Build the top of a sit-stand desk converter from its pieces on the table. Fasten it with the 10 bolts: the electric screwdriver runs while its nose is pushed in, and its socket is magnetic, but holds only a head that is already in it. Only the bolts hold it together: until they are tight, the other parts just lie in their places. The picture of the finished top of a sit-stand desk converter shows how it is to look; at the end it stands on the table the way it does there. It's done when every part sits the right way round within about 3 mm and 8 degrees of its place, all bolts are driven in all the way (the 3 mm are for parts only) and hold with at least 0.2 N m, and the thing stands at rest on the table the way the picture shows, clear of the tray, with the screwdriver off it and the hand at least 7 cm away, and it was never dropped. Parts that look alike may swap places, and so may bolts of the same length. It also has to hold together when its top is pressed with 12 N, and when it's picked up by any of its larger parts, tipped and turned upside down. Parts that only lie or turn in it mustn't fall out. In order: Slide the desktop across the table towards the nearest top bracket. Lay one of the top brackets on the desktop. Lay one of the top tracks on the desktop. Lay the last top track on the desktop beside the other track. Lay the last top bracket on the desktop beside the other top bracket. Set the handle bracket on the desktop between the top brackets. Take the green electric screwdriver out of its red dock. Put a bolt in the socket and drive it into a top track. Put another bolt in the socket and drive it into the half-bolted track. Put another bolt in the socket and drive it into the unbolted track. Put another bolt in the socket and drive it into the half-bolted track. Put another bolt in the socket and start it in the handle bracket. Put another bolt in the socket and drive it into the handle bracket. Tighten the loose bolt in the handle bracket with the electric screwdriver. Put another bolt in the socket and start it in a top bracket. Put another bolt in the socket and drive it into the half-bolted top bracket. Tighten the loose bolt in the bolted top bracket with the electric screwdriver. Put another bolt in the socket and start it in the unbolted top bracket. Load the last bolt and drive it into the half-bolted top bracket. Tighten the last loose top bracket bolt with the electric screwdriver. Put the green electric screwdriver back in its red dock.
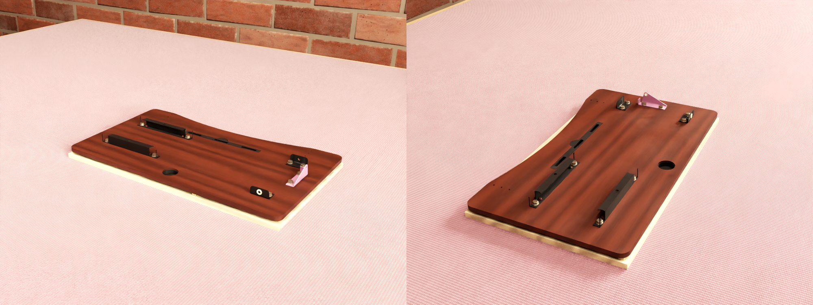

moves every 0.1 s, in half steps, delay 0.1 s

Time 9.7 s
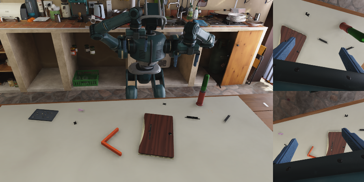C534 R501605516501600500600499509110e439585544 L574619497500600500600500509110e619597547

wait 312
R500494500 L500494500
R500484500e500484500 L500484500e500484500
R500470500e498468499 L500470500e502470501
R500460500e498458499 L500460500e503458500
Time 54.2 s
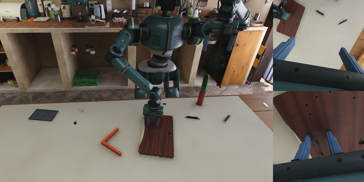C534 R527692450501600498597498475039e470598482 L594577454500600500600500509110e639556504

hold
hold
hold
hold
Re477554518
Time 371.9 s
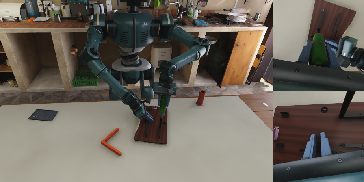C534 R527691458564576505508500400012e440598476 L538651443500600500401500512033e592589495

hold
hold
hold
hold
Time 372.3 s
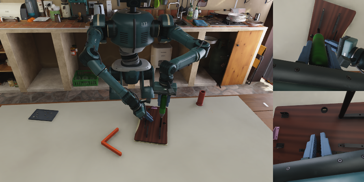C534 R527691458564576505508500400012e440598476 L538651443500600500401500512033e592593496

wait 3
L500504500
L500508500
L500510500
L500510500
L500510500
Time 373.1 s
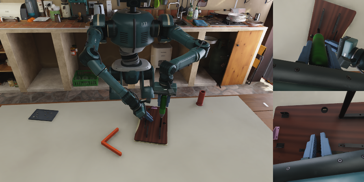C534 R527691458564576505508500400012e440598476 L538651443500600500401500512033e591593496

L500510500
L500510500
L500512500
hold
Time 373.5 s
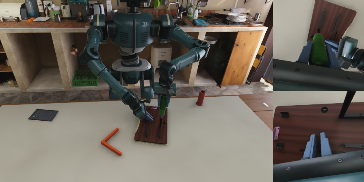C534 R527691458564576505508500400012e440598476 L538652443500600500401500512033e591593496

L500512500
hold
hold
L500512500
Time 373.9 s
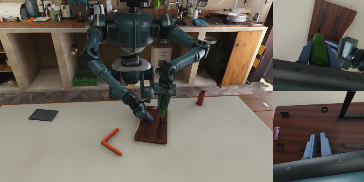C534 R527691458564576505508500400012e440598476 L538652443500600500401500512033e591593496

hold
hold
L500512500
hold
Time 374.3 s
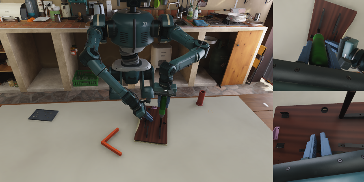C534 R527691458564576505508500400012e440598476 L538652443500600500401500512033e591593496

L500512500
hold
L500514500
hold
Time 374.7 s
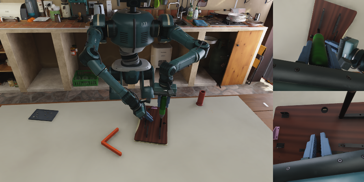C534 R527691458564576505508500400012e440598476 L538653443500600500401500512033e591593496

hold
hold
hold
hold
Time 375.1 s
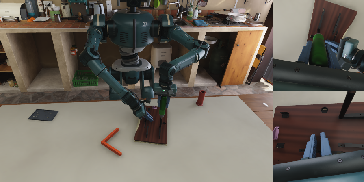C534 R527691458564576505508500400012e440598476 L538653443500600500401500512033e591593496

hold
hold
hold
hold
